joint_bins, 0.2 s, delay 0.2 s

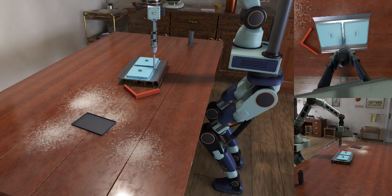R joints -14 24 8 99 -5 59 7, 485 164 195, -1 -3 -100, 30 -95 2, 36. Torso joints 307. Base. Camera 98 1337 554, 30 -82 -49, -94 -34 0

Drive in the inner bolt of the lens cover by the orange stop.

128 129 128 128 128 127 128 49 128 128 128 128
